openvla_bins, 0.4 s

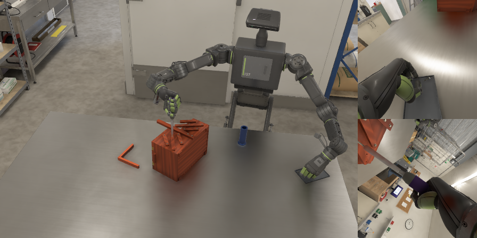R -38 -23 1601, -10 68 -73, 99 14 -1, 0, tips 35 63 103, 20 37 69, 6 36 68, -9 33 63, -22 38 54. L 637 279 1824, -20 63 76, 78 -36 50, 0, tips 18 -36 106, 18 -58 108, 6 -43 74, -10 -40 66, -21 -39 59. Base. Camera 2090, 1 -80 -60

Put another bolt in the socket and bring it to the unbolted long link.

129 128 128 130 129 127 0 128 128 128 128 128 128 128 128 128 128 128 128 128 128 128 128 128 128 128 128 128 0 128 128 128 128 128 128 128 128 128 128 128 128 128 128 128 128 128 128
